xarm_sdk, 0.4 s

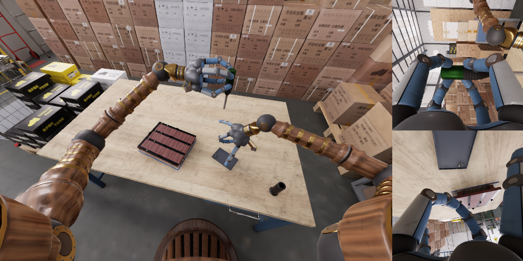R 605 -159 138, 21 56 -80, -20 83 52, 0, tips 0 -8 162, 134 0 167, 0 8 162, -134 0 167. L 641 -134 529, -18 -98 -1, -71 14 -69, 39, tips 0 31 176, 30 2 177, -1 -28 176, -28 -2 176. Base. Head 0 50. Camera 115 -2 835, 64 0 -77, 0 -100 0
right.set_servo_cartesian([605.5, -159.1, 137.9, 147.1, 16.5, -176.6])
right.set_gripper_position(0)
right.move_thumb(0.0, -7.8, 161.9)
right.move_index(134.4, 0.2, 167.2)
right.move_middle(-0.3, 7.5, 161.9)
right.move_ring(-133.9, 0.2, 167.0)
left.set_servo_cartesian([640.9, -133.8, 528.6, -91.0, -46.5, 170.2])
left.set_gripper_position(168)
left.move_thumb(0.0, 30.6, 176.3)
left.move_index(30.0, 1.9, 176.6)
left.move_middle(-1.1, -27.6, 176.5)
left.move_ring(-27.9, -2.0, 176.5)
base.move(0.0, 0.0, 0.0)
head.move(0.0, 50.1)

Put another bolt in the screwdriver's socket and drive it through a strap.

right.set_servo_cartesian([607.8, -159.2, 152.9, 135.9, 9.5, -190.1])
right.set_gripper_position(2)
right.move_thumb(0.0, -7.4, 161.1)
right.move_index(139.0, 0.2, 163.4)
right.move_middle(-0.6, 6.7, 161.8)
right.move_ring(-133.9, 0.2, 167.1)
left.set_servo_cartesian([640.7, -133.6, 529.2, -90.9, -46.5, 170.2])
left.set_gripper_position(103)
left.move_thumb(-3.0, 9.6, 164.4)
left.move_index(-1.3, -18.3, 156.1)
left.move_middle(17.4, 3.8, 155.5)
left.move_ring(1.6, 17.5, 157.3)
head.move(-0.1, 50.2)
